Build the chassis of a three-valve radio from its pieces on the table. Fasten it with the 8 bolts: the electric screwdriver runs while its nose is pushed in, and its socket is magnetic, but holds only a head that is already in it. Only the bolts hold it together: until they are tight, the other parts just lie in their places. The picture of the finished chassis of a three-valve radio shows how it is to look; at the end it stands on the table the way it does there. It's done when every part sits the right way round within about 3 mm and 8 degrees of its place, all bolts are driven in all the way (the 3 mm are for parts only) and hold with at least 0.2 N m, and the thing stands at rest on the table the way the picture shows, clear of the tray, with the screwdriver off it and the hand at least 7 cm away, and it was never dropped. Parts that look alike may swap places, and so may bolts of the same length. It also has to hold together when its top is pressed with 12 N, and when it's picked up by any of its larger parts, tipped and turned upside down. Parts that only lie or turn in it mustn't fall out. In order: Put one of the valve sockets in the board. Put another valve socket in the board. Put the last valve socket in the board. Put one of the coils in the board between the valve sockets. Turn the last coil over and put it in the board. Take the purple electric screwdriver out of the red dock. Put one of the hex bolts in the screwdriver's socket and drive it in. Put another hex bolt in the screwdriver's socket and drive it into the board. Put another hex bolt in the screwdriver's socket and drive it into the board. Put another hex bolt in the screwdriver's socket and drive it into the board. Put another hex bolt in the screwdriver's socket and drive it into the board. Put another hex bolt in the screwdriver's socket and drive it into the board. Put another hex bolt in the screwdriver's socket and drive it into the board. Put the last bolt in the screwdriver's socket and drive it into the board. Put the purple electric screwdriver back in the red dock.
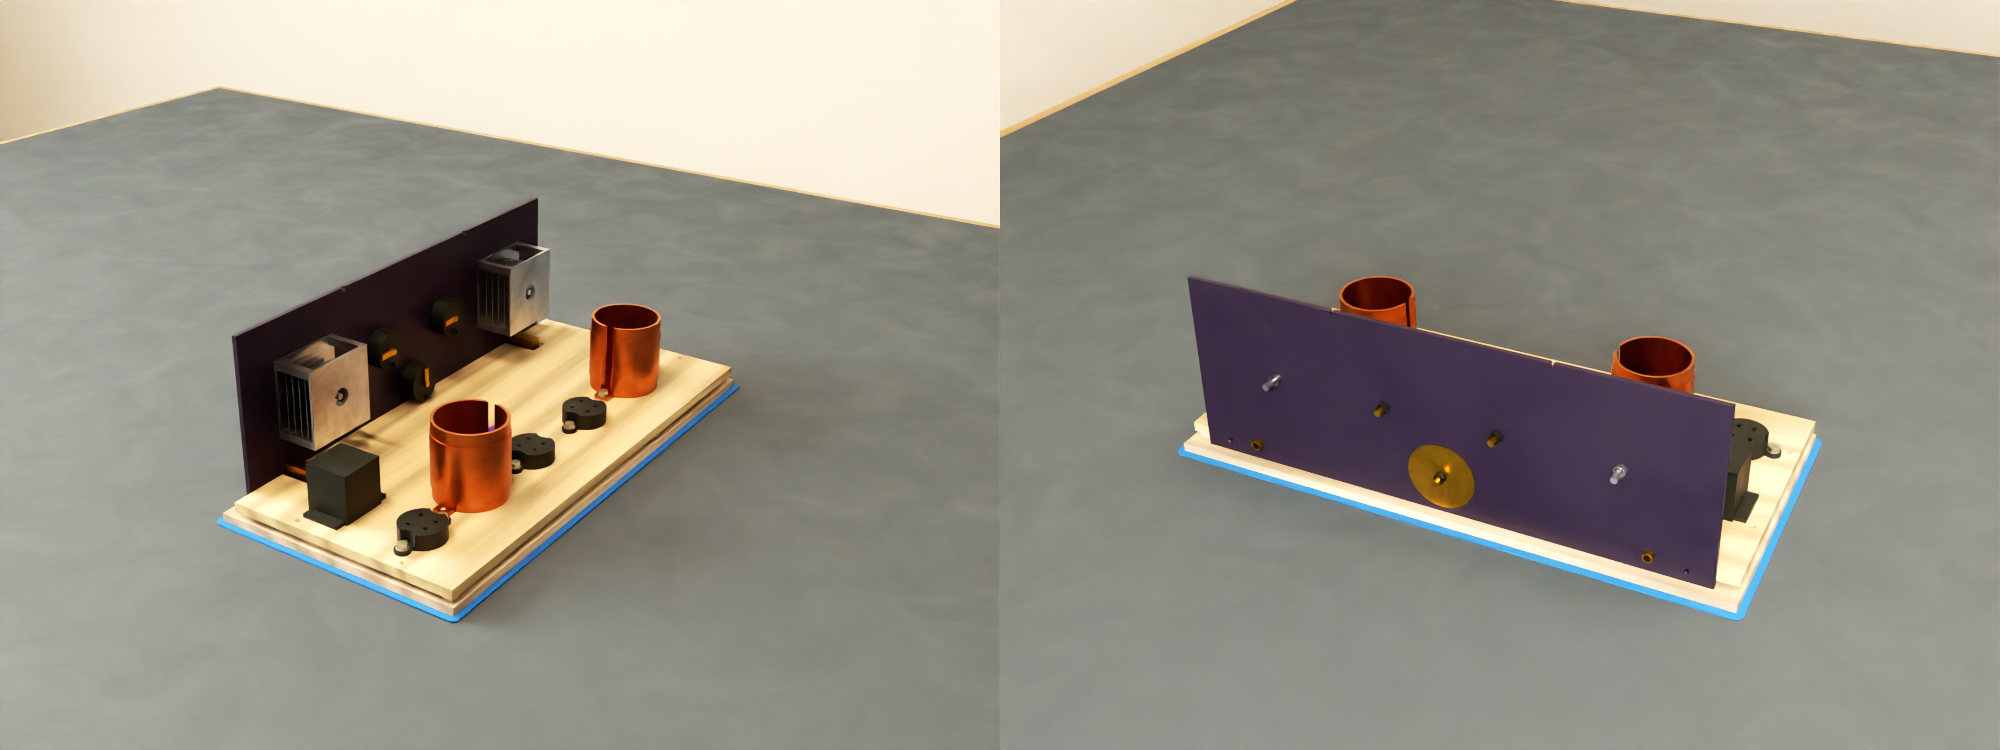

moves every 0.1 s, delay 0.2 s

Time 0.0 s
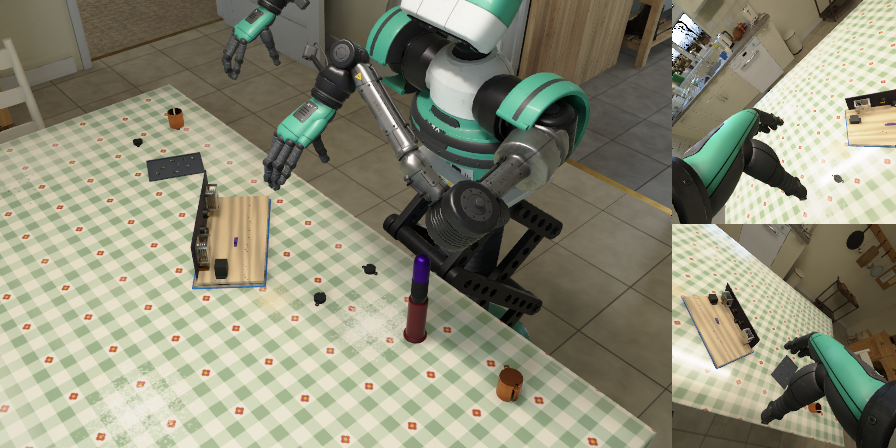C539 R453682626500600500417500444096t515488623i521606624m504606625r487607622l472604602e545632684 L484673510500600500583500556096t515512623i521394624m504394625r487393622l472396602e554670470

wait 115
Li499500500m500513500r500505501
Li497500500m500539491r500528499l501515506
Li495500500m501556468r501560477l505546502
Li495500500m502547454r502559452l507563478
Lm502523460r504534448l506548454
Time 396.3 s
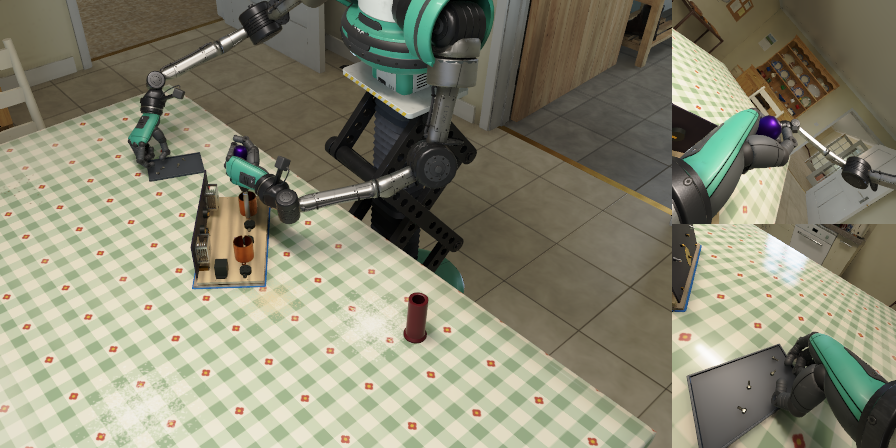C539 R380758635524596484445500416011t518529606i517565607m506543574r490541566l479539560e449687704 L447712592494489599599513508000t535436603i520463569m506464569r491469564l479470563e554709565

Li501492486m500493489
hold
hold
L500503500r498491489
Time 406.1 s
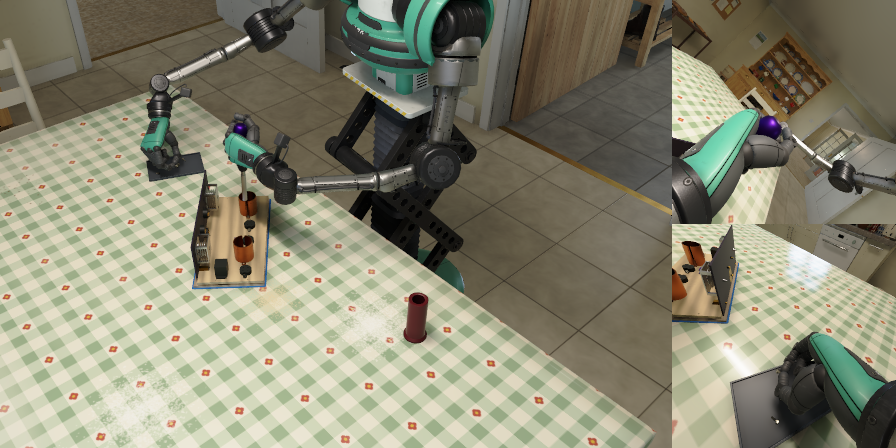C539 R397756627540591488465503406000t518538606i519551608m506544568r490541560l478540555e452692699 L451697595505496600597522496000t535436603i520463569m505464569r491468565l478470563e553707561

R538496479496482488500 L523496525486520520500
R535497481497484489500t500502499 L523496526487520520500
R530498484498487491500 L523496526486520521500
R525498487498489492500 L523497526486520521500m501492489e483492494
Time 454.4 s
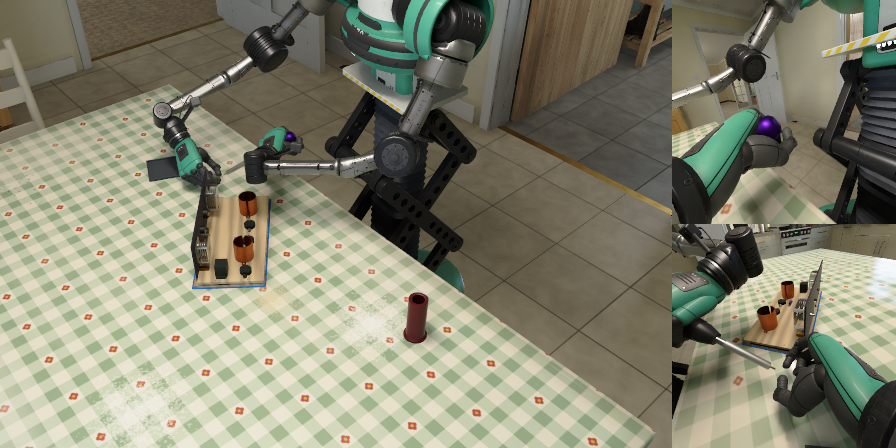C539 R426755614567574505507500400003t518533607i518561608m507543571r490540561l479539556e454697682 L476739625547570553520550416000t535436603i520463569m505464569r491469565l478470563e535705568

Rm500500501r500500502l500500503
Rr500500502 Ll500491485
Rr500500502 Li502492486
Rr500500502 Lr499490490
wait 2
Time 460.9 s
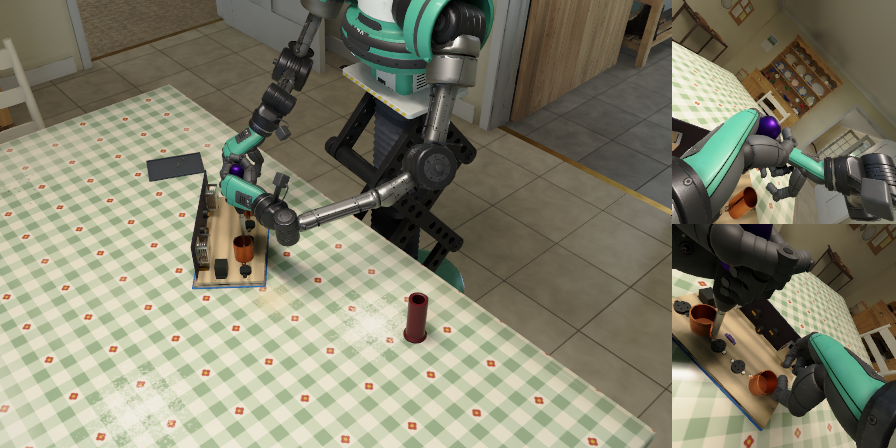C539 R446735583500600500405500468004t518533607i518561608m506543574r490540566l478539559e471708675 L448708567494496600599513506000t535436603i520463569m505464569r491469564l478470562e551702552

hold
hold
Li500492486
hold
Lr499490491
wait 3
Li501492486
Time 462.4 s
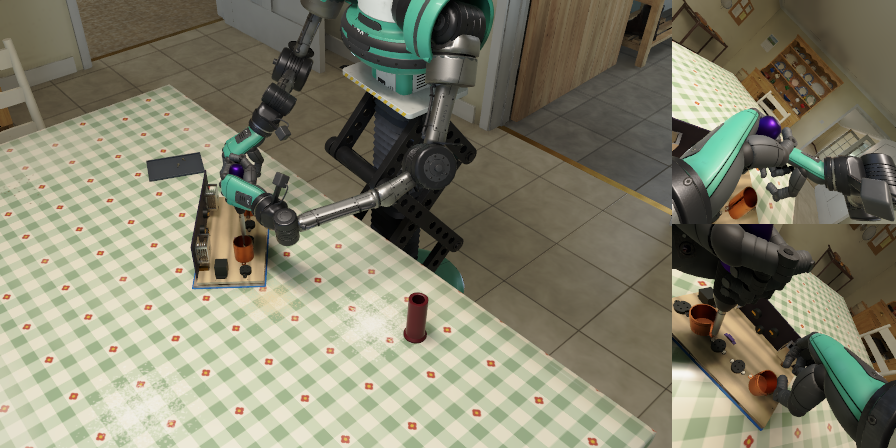C539 R446735583500600500405500468004t518533607i518561608m506543574r490540566l478539559e471708675 L448708567494496600599513506000t535436603i520463569m505464569r491469564l478470562e551702552

Li502492487
L501501499
L501502498
L500502498r499490491
L500501500
L500501501l501490486
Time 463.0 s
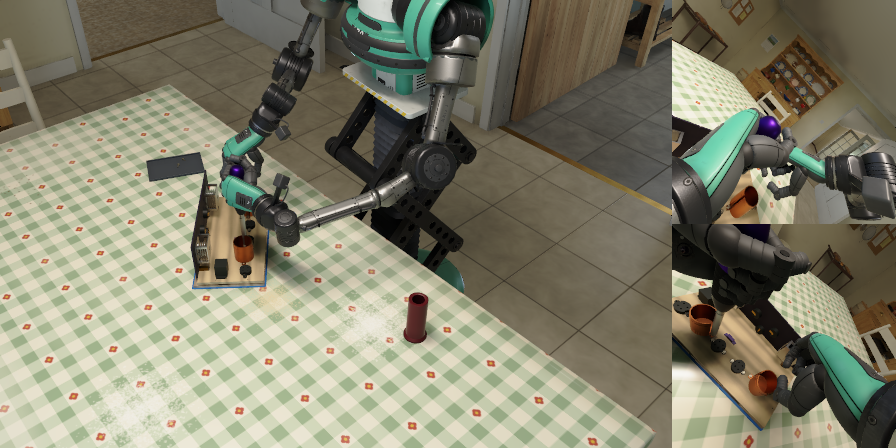C539 R446735583500600500405500468004t518533607i518561608m506543574r490540566l478539559e471708675 L449709566494496600599513506000t535436603i520463569m505464569r491469564l478470562e551702552

L500502500
L500502500
L500501500i501492486
L500499500
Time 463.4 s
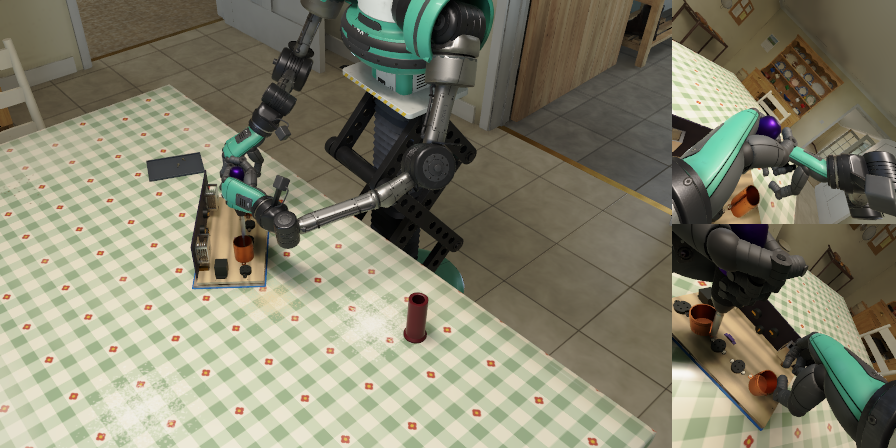C539 R446735584500600500405500468004t518533607i518561608m506543574r490540566l478539559e471708675 L448710566494496600599513506000t535436603i520463569m506464569r491469564l479470563e550702552

Ll500491486
hold
hold
hold
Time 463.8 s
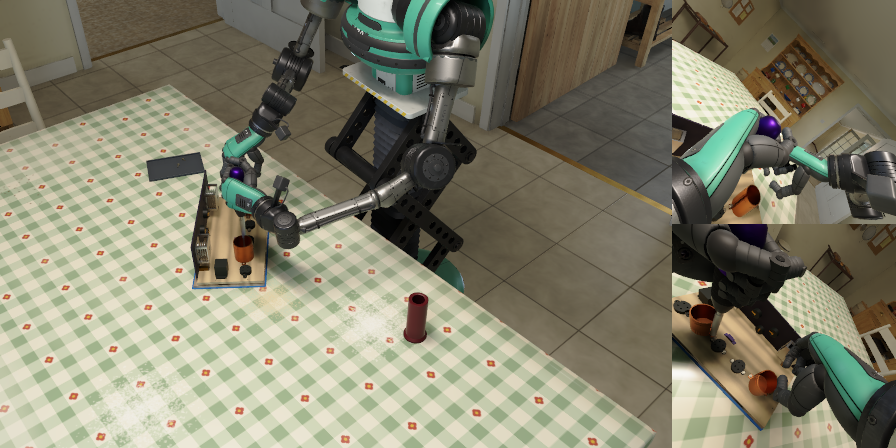C539 R446735583500600500405500468004t518533607i518561608m506543574r490540566l478539559e471708675 L448710566494496600599513506000t535436603i520463569m506464569r491469564l479470562e550702552

Ll500491486
hold
hold
hold
hold
Li500492487
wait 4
L501501501i501492486
L500501500
hold
L500499499500500500500
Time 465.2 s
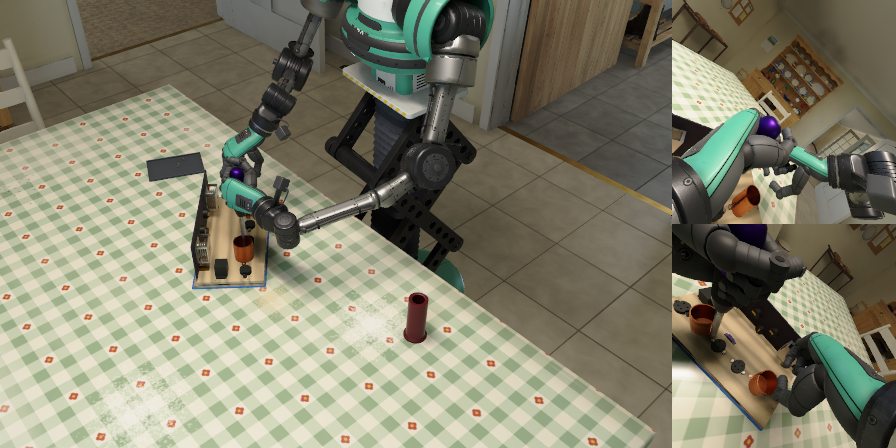C539 R446735583500600500405500468004t518533607i518561608m506543574r490540566l478539559e471708675 L448711566494496600599513506000t535436603i520463569m505464569r491469564l479470562e550702552

L500499498
hold
L500500499
L500501500
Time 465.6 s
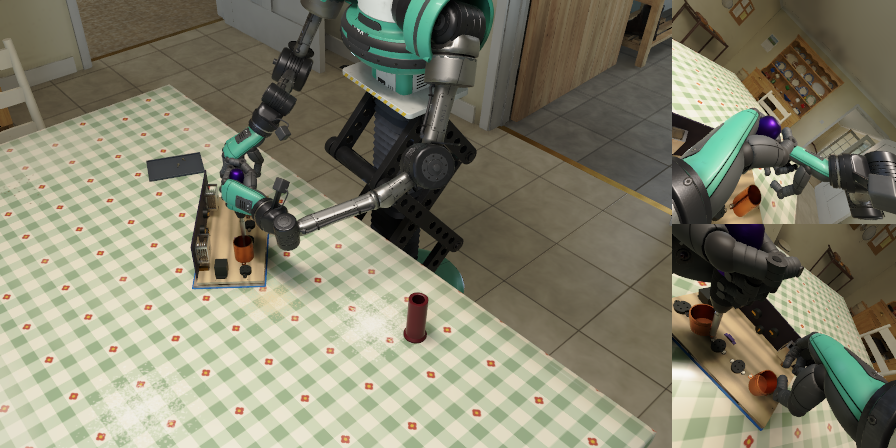C539 R446735584500600500405500468004t518533607i518561608m506543574r490540566l478539559e471708675 L448711565494495600599513506000t535436603i520463569m505464569r491469564l479470562e550702552

Ll499491486
Li502492486
hold
Ll500491486
hold
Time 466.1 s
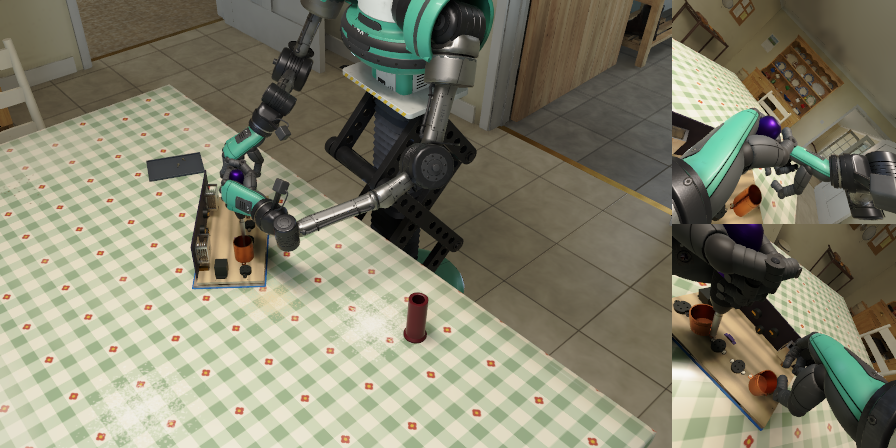C539 R446735583500600500405500468004t518533607i518561608m506543574r490540566l478539559e471708675 L448711565494495600599513506000t535436603i520463569m505464569r491469564l478470562e549702552

hold
hold
hold
hold
Li501492487
hold
hold
Ll501491486
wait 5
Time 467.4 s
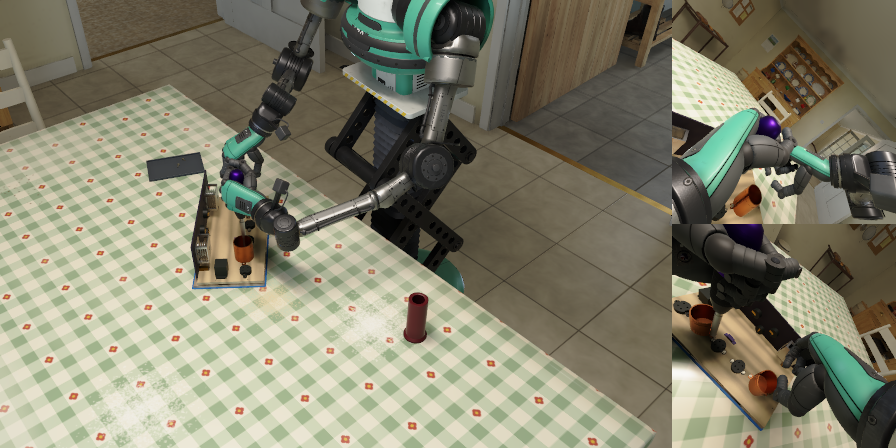C539 R446735584500600500405500468004t518533607i518561608m506543574r490540566l478539559e471708675 L448711565494495600599513506000t535436603i520463569m505464569r491469564l478470562e549702552

hold
hold
hold
Li500492486
hold
hold
Ll500491486
Lm499493489
hold
Li501492486
Lm500493489
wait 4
R498500503t500497500i499503500 L500500500
R494500509 L500501501
R488499517 L501503502i502492486
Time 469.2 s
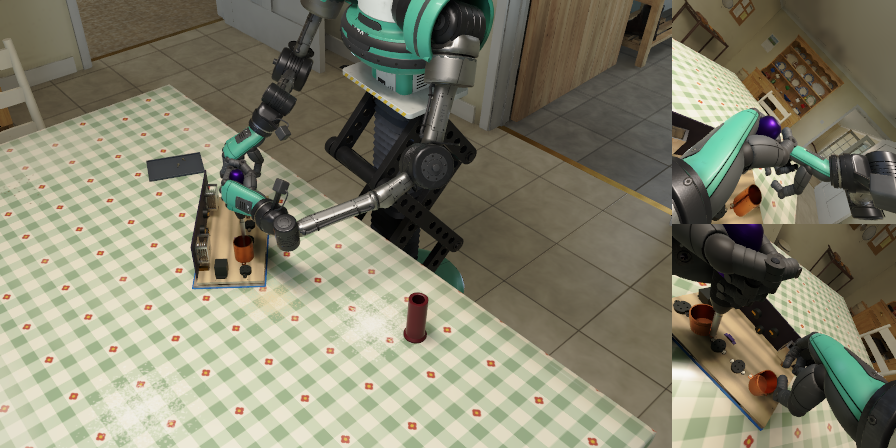C539 R445735584500600500405500468004t518533607i518561608m506543574r490540566l478539559e471708675 L448711565494495600599513506000t535436603i520463569m505464569r491469564l478470562e549702552

R481499525 L501504502
R477500531 L500505501500500500500m500493489
R476500533 L500505500501500500500
R478500530 L500504500
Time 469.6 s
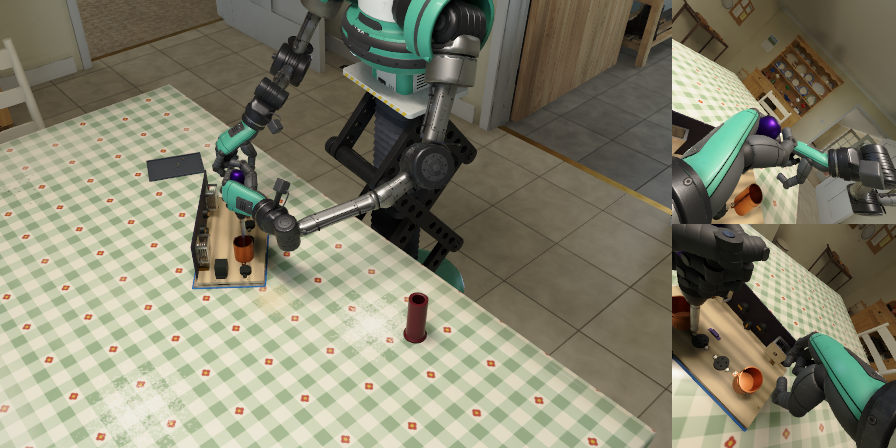C539 R437735595500600500405500468008t518530607i518564608m506543574r490540566l478539559e469707685 L448712566494496600599513507000t535436603i520463569m505464569r491469564l479470562e549702553

R483500523
R490500514e495495515
R496500506
L500504500i501492487
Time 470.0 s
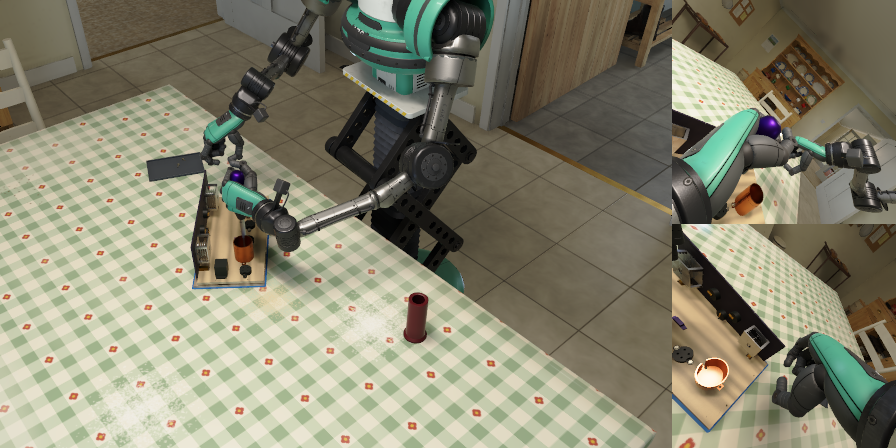C539 R431735603500600500405500468008t518530607i518564608m506543574r490540566l478539559e467705694 L448712566494496600599513507000t535436603i520463569m505464569r491469564l479470562e549702553

hold
hold
hold
hold
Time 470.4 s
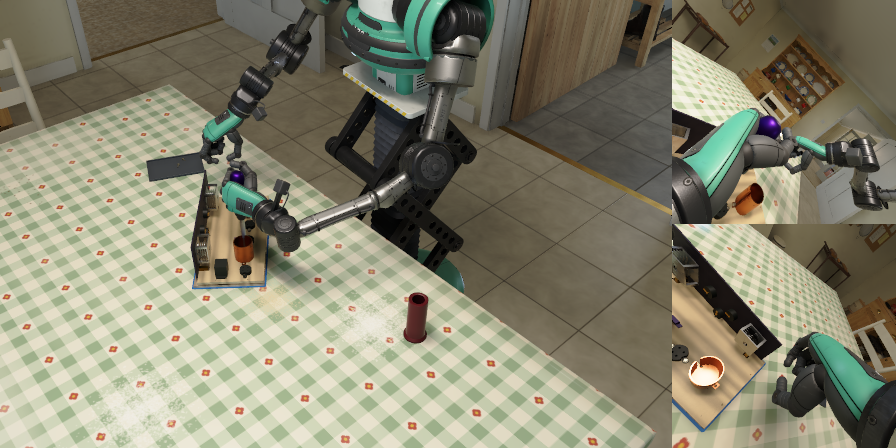C539 R431735604500600500405500468008t518530607i518564608m506543574r490540566l478539559e467705695 L448712566494496600599513507000t535436603i520463569m505464569r491469564l479470562e549702553

hold
hold
L501504500
R499500500 Li500492486
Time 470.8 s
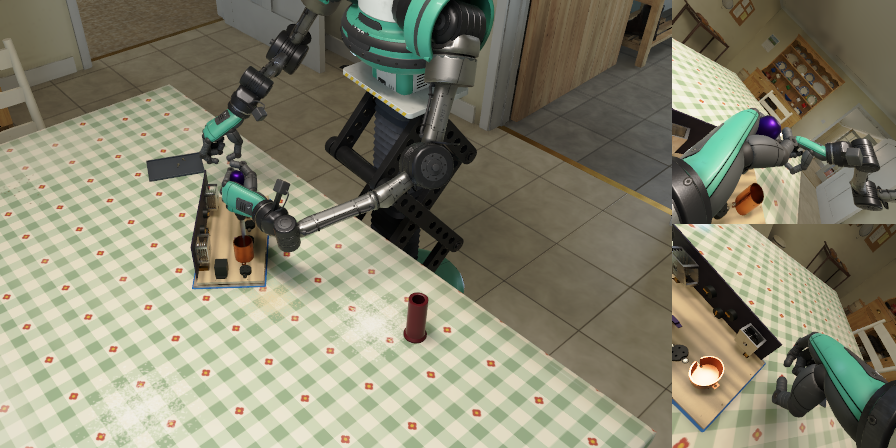C539 R431735604500600500405500468008t518530607i518564608m506543574r490540566l478539559e467705695 L448713566494496600599513507000t535436603i520463569m505464569r491469564l478470562e549702553

hold
hold
L500503499
hold
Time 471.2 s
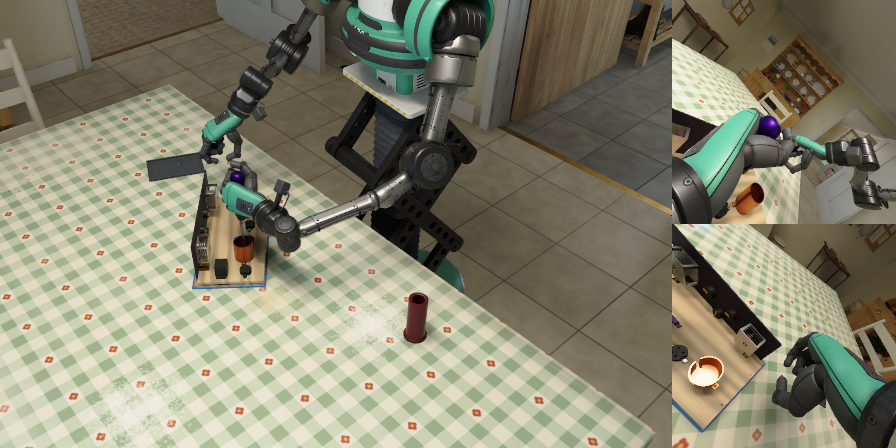C539 R431735604500600500405500468008t518530607i518564608m506543574r490540566l478539559e467705695 L448713566494496600599514507000t535436603i520463569m505464569r491469564l478470562e549702553

hold
L500504500
Li501492486
hold
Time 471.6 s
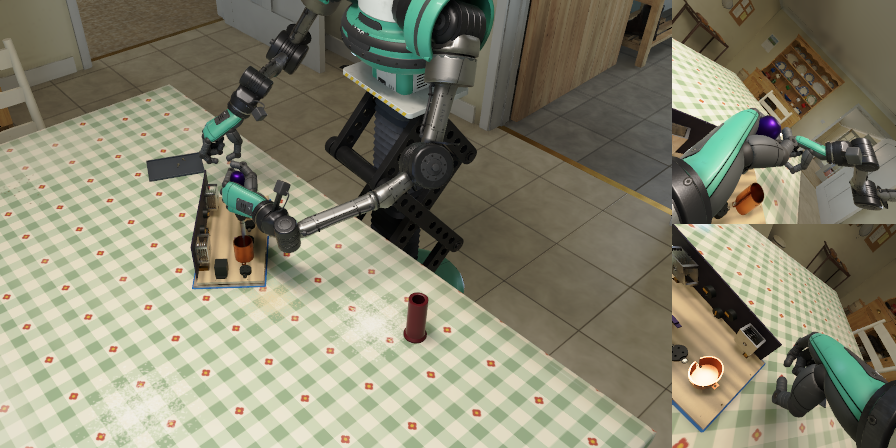C539 R431735604500600500405500468008t518530607i518564608m506543574r490540566l478539559e467705695 L448713566494496600599513507000t535436603i520463569m505464569r491469564l478470562e549702553

hold
hold
hold
hold
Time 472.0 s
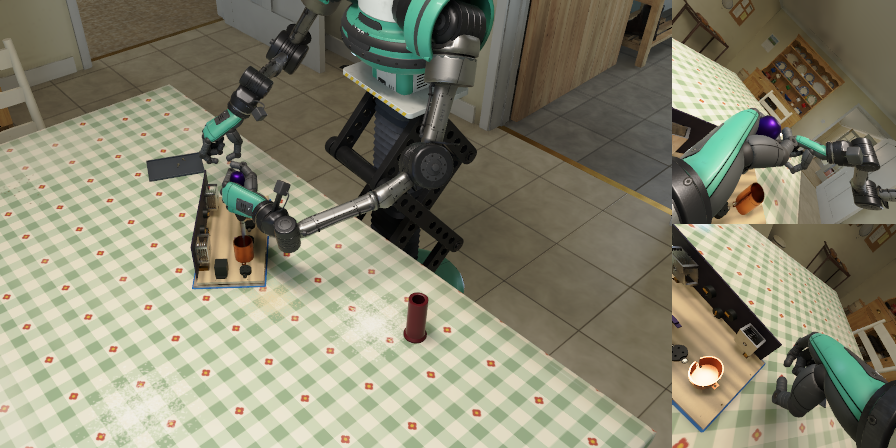C539 R431735604500600500405500468008t518530607i518564608m506543574r490540566l478539559e467705695 L448713566494496600599513507000t535436603i520463569m505464569r491469564l478470562e549702553

Lm501493489
hold
hold
Lr498490490
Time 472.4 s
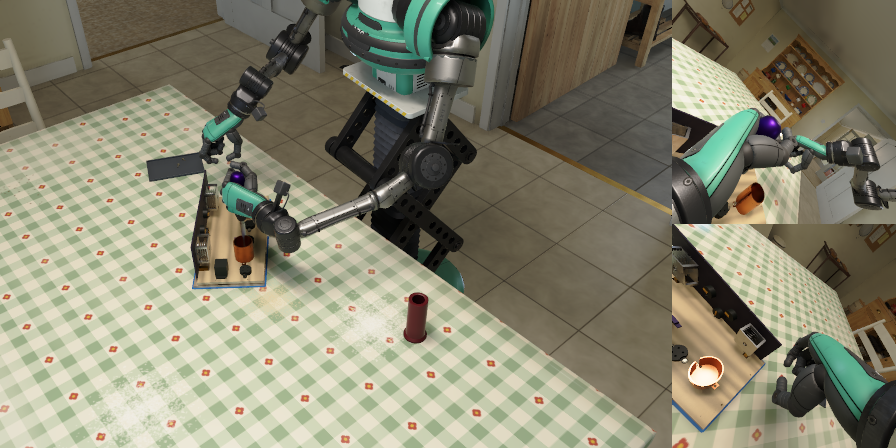C539 R431735604500600500405500468008t518530607i518564608m506543574r490540566l478539559e467705695 L448713566493496600599513507000t535436603i520463569m506464569r491468565l479470562e549702553

Lm500493489
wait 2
L500502500i502492486
L500499500500501500500
L500497500m499493489
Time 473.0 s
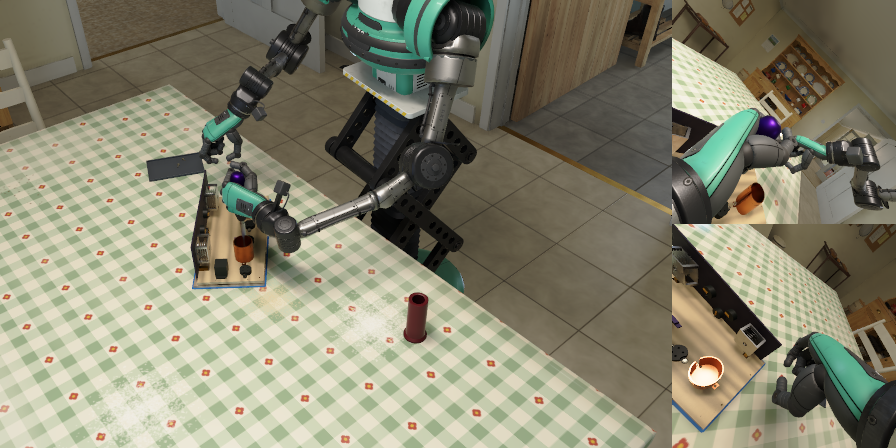C539 R431735604500600500405500468008t518530607i518564608m506543574r490540566l478539559e467705695 L448713566494496600599513507000t535436603i520463569m506464569r491469564l478470562e549702553

L500498499500500500500
hold
hold
hold
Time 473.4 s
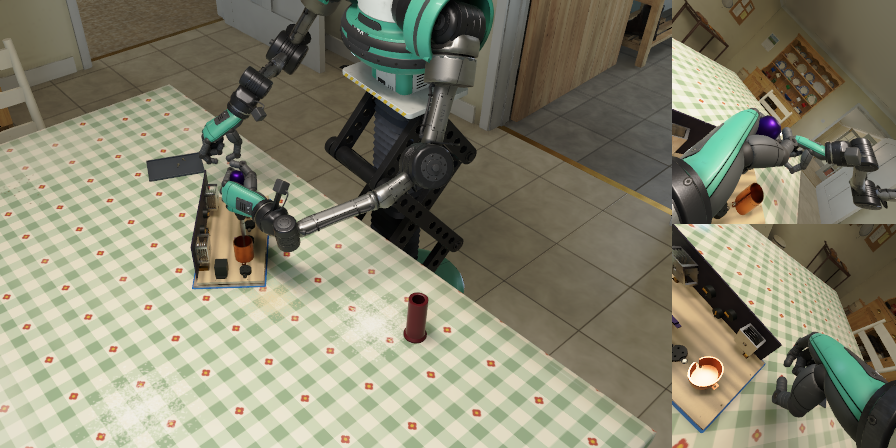C539 R431735604500600500405500468008t518530607i518564608m506543574r490540566l478539559e467705695 L448712566494496600599513506000t535436603i520463569m505464569r491469564l478470562e550702553

Li501492486
R495499501499504500500
R484499503498512500500 Lr499490490
R470499506495522501500
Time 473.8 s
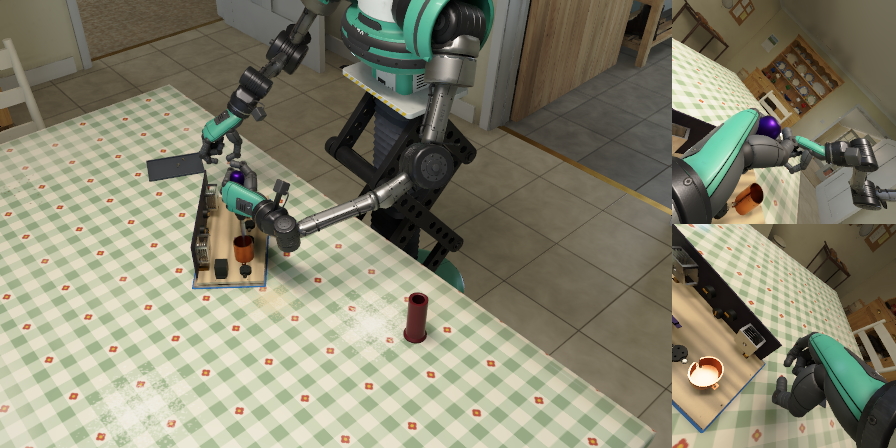C539 R430735604500600499405500470008t518530607i518564608m506543574r490540566l478539559e467705695 L448712566494496600599513506000t535436603i520463569m505464569r491469564l478470562e549702553

R457500511493533501500
R448501519491543501500 Lm500493488r499490491
R445504527489551502500
R448509535489557503500
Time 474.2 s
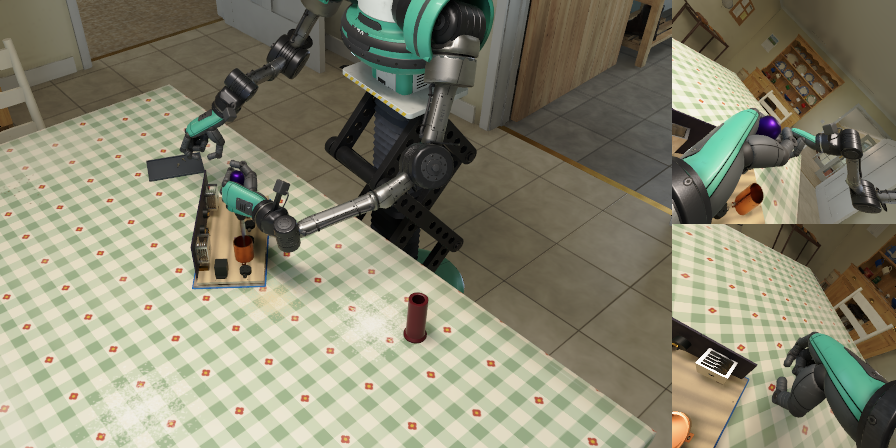C539 R413735608497599490401499514008t518530607i518564608m506543574r490540566l478539559e468706688 L448712566494496600599513506000t535436603i520463569m505464569r491469564l478470562e549702553

R457515542490560503500
R470521546493560503500
R484525546497558504500e508500467
R498528542500554504500
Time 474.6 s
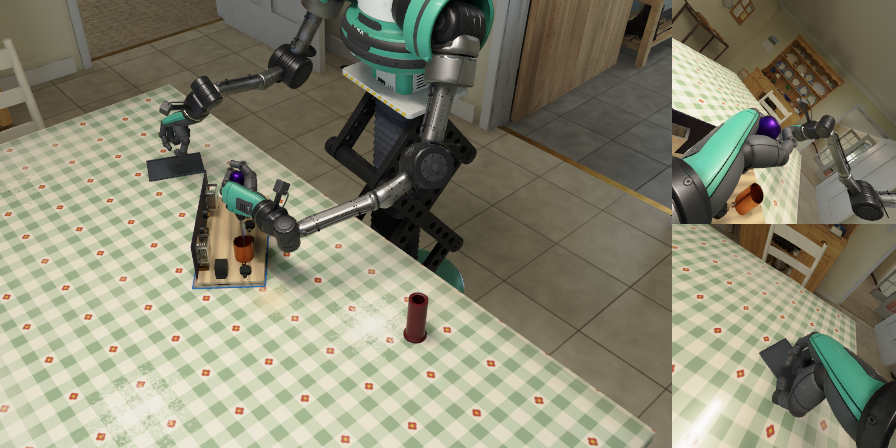C539 R394741624482597484444504583008t518530607i518564608m506543574r490540566l478539559e470707676 L448712566494496600599513507000t535436603i520463569m505464569r491469564l478470562e549702553

R510528535503548503500e508498471
R517525528505540502500 Li500492487
R520520520506530502500e506497480
R516514513505521502500 Lm501493489
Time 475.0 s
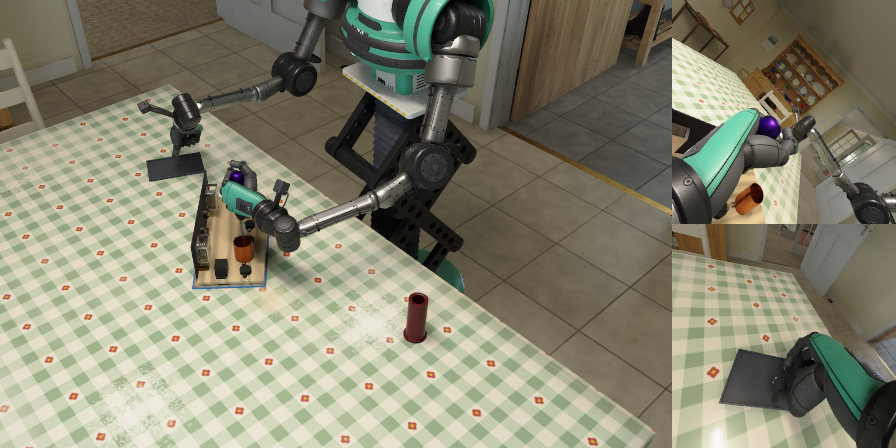C539 R397753641473596504515500599008t518530607i518564608m506543574r490540566l478539559e474707665 L448712566494496600599513506000t535436602i520463569m505464569r491469564l478470562e549702553

R511508506503512501500
R505503502502505500500
Li501492486
hold
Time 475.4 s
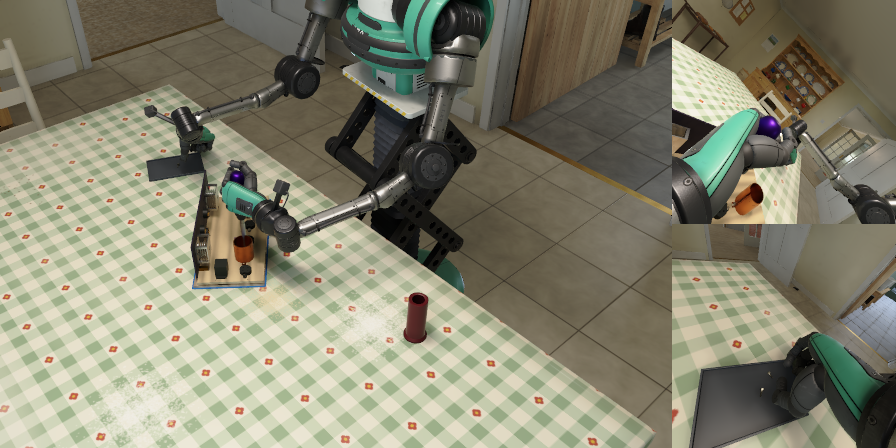C539 R401756644473595512529496595008t518530607i518564608m506543574r490540566l478539559e475706661 L448712566494496600599513506000t535436603i520463569m506464569r491469564l478470562e549702553

Lm500493489
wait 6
Li502492486m499493489
hold
hold
hold
hold
hold
Lm500493489
hold
hold
Li501492487
hold
R500500501t500502500i500498500
R497502502500496500500t500504498i501496498
R494505502500492500500t501508496i502492496m500500497r500500497l501500498e497503512
R493507503500490500500t501512494i502488494
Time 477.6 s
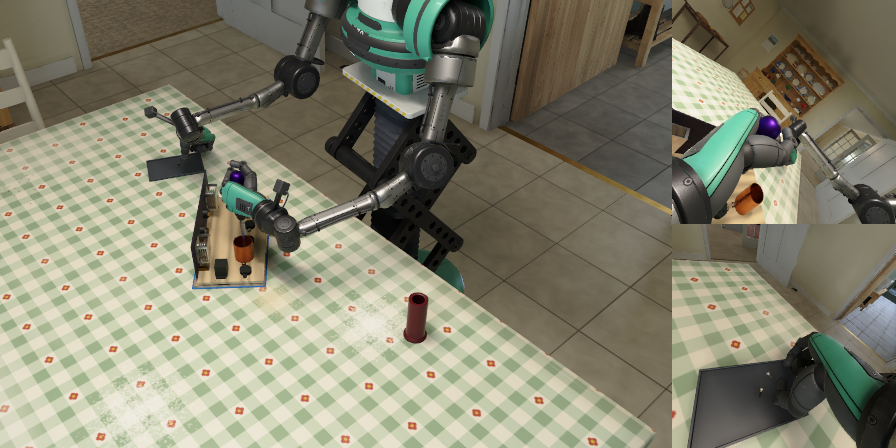C539 R400756644473595513529496596007t518531607i518563608m506543574r490540566l478539559e475706662 L448712566494496600599513506000t535436603i520463569m505464569r491469564l478470562e549702553

R493507503500490500500t501509496i501491496m500500497r500500497l501500497
R495506502499492500500t499495503i499505503m500500502r500500502l500500502
R497505501500495500500t499492504r500500502l500500502
hold
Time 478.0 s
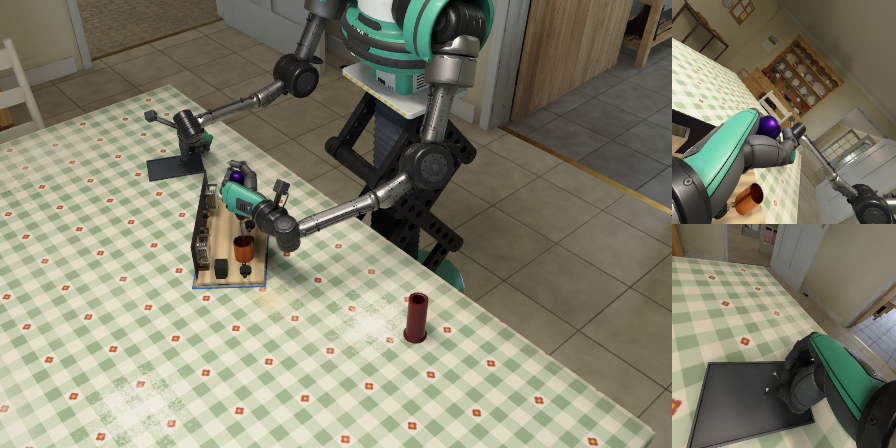C539 R397759645471595509515495599000t518541602i519554604m506543571r490540563l479539557e474707666 L448712566494496600599513506000t535436603i520463569m505464569r491469564l478470562e549702553

Rm500500502r500500501l500500501
hold
R500500501 Li500492486m501493489l499491486
hold
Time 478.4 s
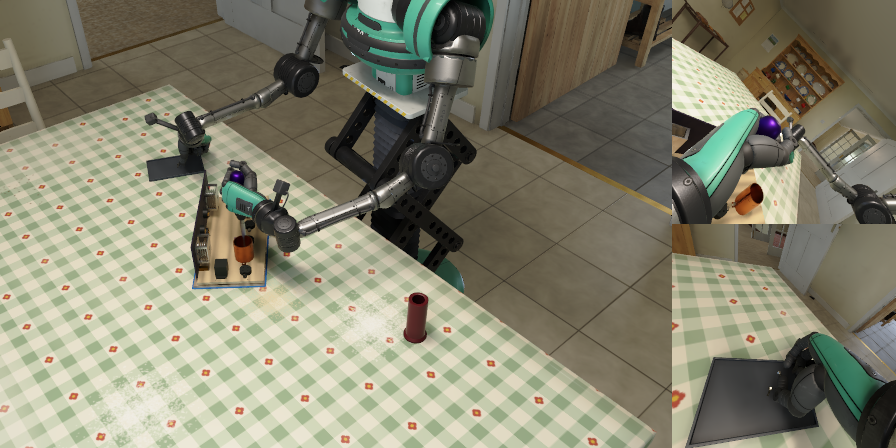C539 R397760645471595508513495599004t517533606i518561608m506543574r490540566l479539559e474708666 L448712566494496600599513506000t535436603i520463569m505464569r491469564l478470562e549702553

R500501500
R500503500 Lm500493489l500491486
R500504500
R500504500 Li501492486
R500503500
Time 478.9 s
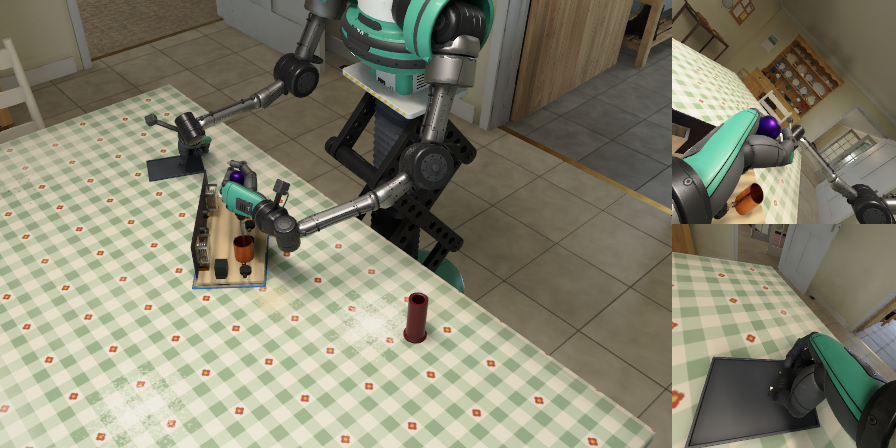C539 R397761645471595508513495599004t517533606i518561608m506543574r490540566l479539560e474707666 L448712566494496600599513506000t535436603i520463569m506464569r491469564l478470562e549702553

R500499500
hold
hold
Ll501491486
hold
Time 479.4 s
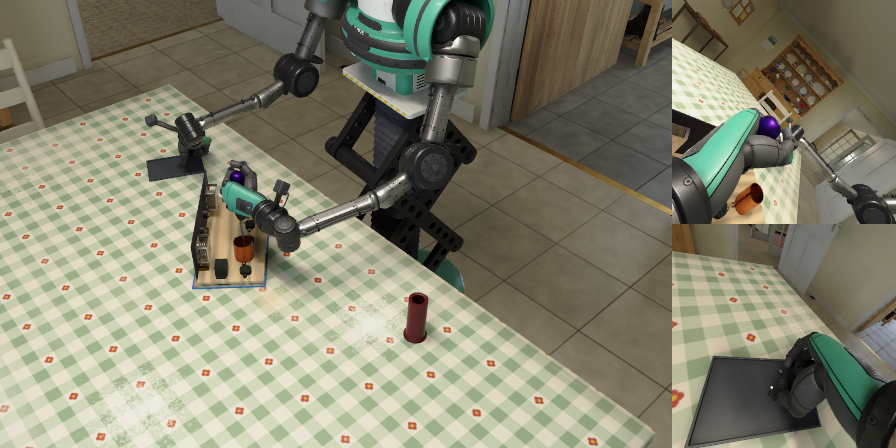C539 R397761645471595508513495599004t517533606i518561608m506543574r490540566l479539560e474707666 L448712566494496600599513506000t535436603i520463569m506464569r491469564l479470562e549702553

hold
R501500500t500504500i500496500
Rt500505500i500495500
Li502492486
Ri501495500 Lm499493489
Ri501495500
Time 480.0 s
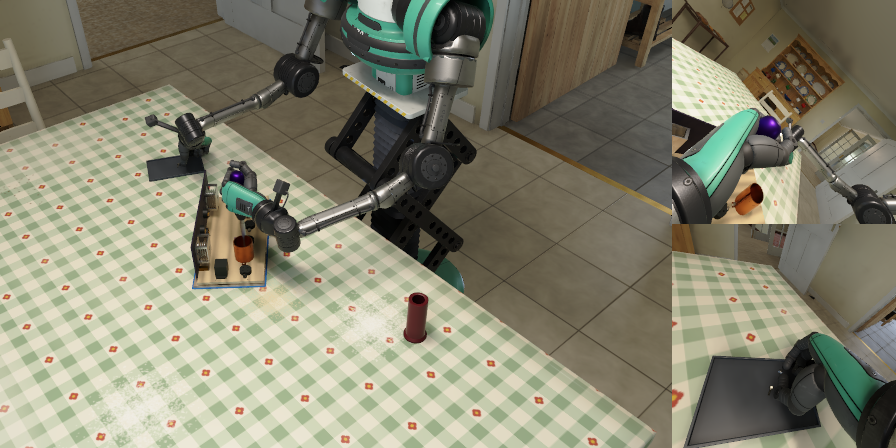C539 R397761645471595508513495599000t518537606i518557608m506543574r490540566l479539560e474707666 L448712566494496600599513506000t535436603i520463569m506464569r491469564l479470562e549702553

Rt500501500i501495500
Rt500502500
Rt500503500 Lm500493489
R500500500t500504500 Lr499489491
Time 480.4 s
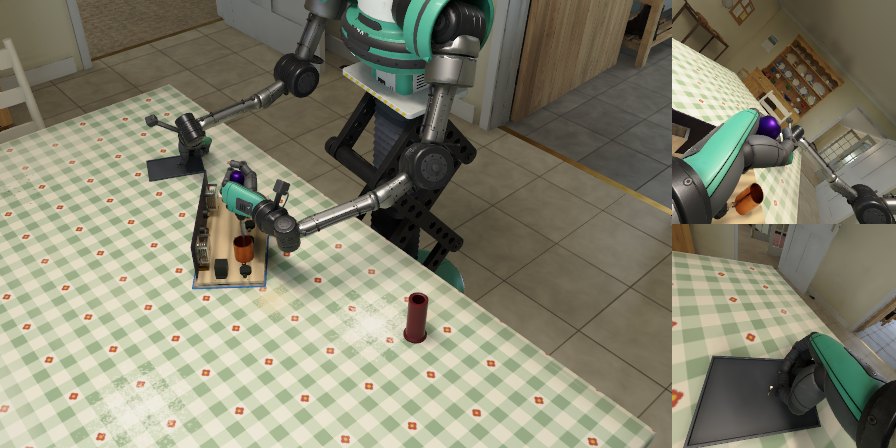C539 R397761645471595508513495599000t518538606i520552608m506543574r490540566l479539560e474707666 L448712566494496600599513506000t535436603i520463569m505464569r491469564l479470562e549702553

Rt500500499
R500501501t500501499i500497498m500500498r500500499l500500498 Ll500491486
Rm500500497r500500497 Li501492486
Rt500502499i500497498m500500497l500500497
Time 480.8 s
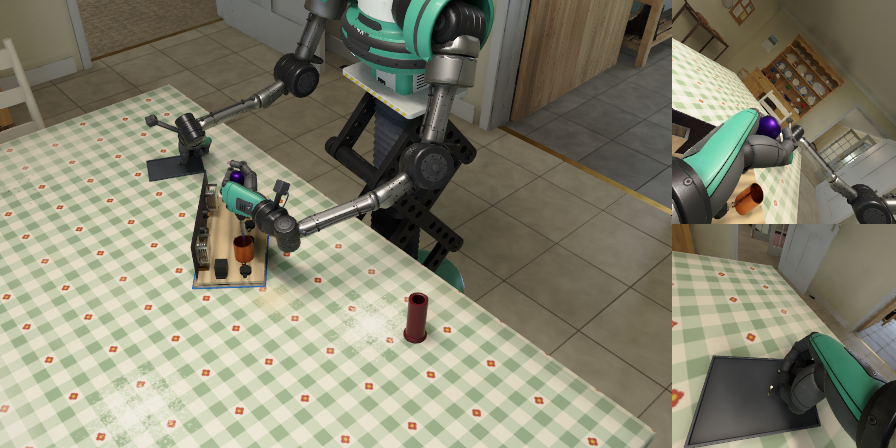C539 R397761645471595508513495599000t517539606i519552608m506543573r490540565l479539559e474707666 L448712566494496600599513506000t535436603i520463569m505464569r491469564l479470562e549702553

Rm500500497r500500497
Rm500500497r500501498l500501498
Re509501489
Rr500501499
Rm500501499
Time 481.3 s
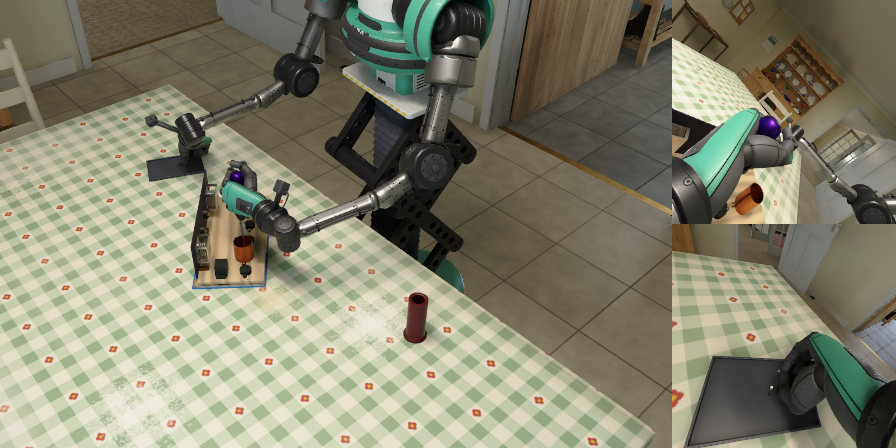C539 R397761645471595508513495599000t517539606i519552608m506543569r490541561l479540556e476708665 L448712566494496600599513506000t535436603i520463569m505464569r491469564l478470562e549702553

hold
hold
Lr498490491
hold
hold
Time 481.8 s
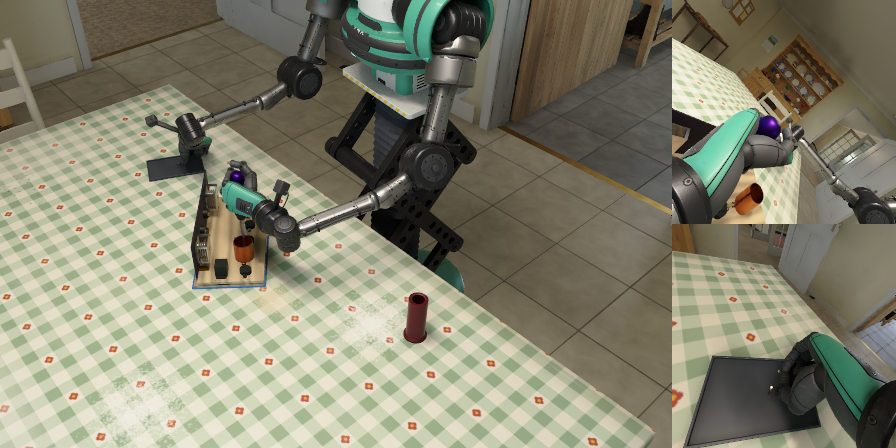C539 R397761645471595508513495599000t517539606i519552608m507544568r490541561l478540555e477708663 L448712566494496600599513506000t535436603i520463569m506464569r491469564l478470562e549702553

hold
Li500492487
Lm501493489
hold
Lr499490491
Lm500493489
Li501492486
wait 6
Li502492486
hold
hold
R500500500 L500498500
R501493499499497500500 L500491501
R502485498498493500500 L500481501
R505486497496484500500 L501466501
R509493495494475500500 L502456502m499493489r499490490
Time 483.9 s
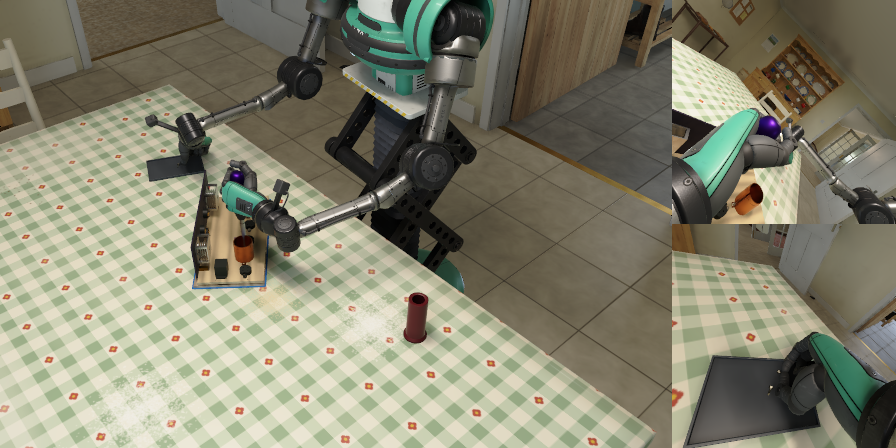C539 R397760644471596507510496599000t517539606i519552608m507544568r490541561l478540555e478709665 L448710566494496600599513506000t535436603i520463569m506464569r491469564l478470562e550702552

R510498493493469500500e521511540 L506461511497504504500
R509498492493468500500e509506552 L510477522494510509500i501492487
R509499492493467500500e503502555 L514501532491515514500
R509500492492467499500 L517520537489518516500m500493489
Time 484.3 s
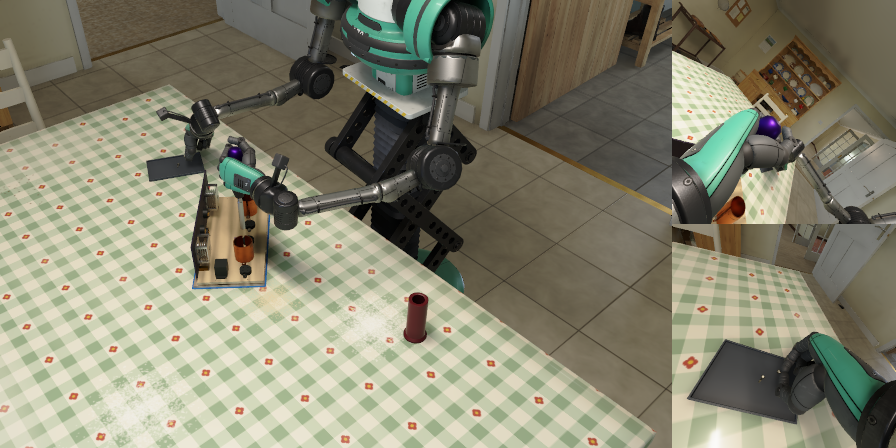C539 R400757641472595488474504596000t517539606i519552608m507544568r490541561l478540555e485713681 L450695569498499600599517502000t535436603i520463569m505464569r491469564l478470562e553701550

R509499491492467499500 L519529539489519517500
R508498491492467500500 L519530540489519518500
R508498491492467500500 L520530541488519518500
R508498491492467499500 L520530541488519518500e488501508
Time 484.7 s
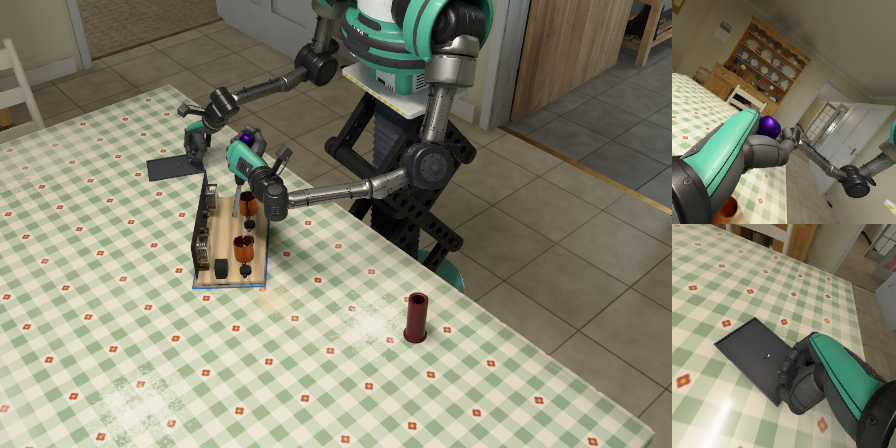C539 R405756636484593468433513573000t517539606i519551608m507544568r490541561l478540555e488712699 L458704584521515596589537474000t535436602i520463569m505464569r491469564l478470562e547703554

R507498491492467499500 L521530541488519518500r499490491
R507499491492468500500 L521529541488519518500
R506498491492468500500 L521529540488519518500
R506498491492467499500 L521528540489519517500
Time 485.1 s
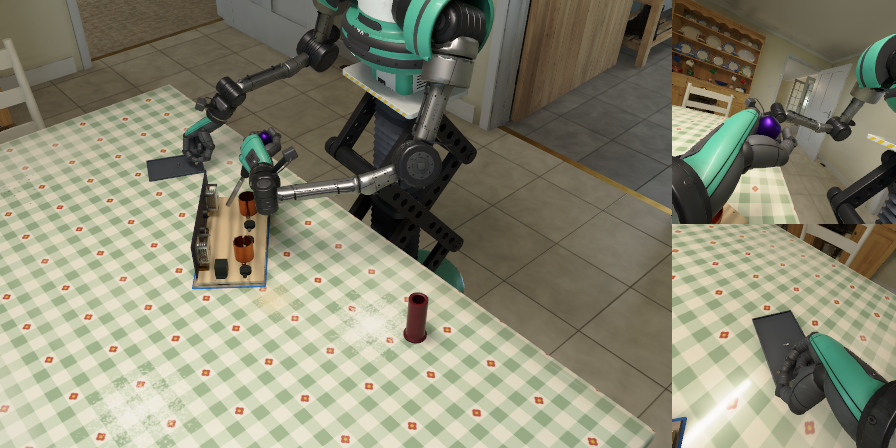C539 R410756631507589455406520526000t517539606i519551608m507544568r490541561l478540555e486707712 L468720603541541581563552442000t535436602i520463569m505464569r491469564l478470562e543704559

R506499490492467499500 L520526537489518516500
R506499490492467499500 L518523534490516515500
R506499490492467499500 L514521528492513513500i500492486
R505498490492468499500 L508519522493510511500
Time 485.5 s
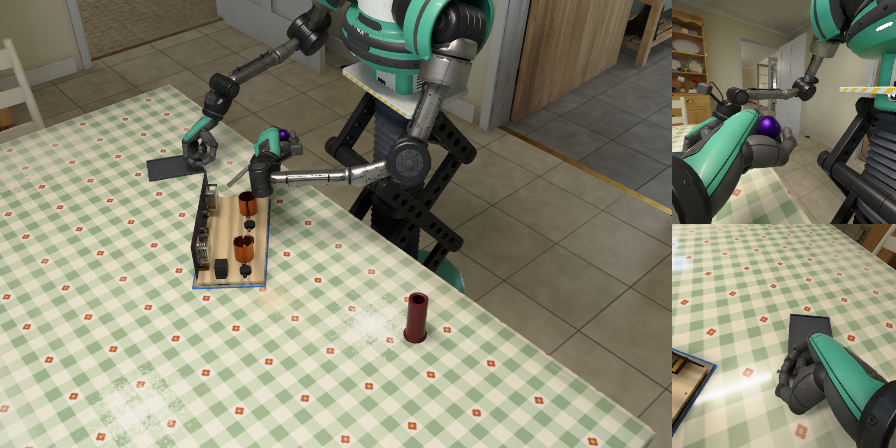C539 R414756627527584454404522483000t517539606i519551608m507544568r490541561l478540555e476699721 L476731617548560564537553423000t535436602i520463569m505464569r491469564l478470562e540705563

R505498489492468500500 L498515513495506507500m501493489
R505498488492468500500 L491510506498503504500
R506498487492468499500 L492505501
R507498487492467499500 L496501499
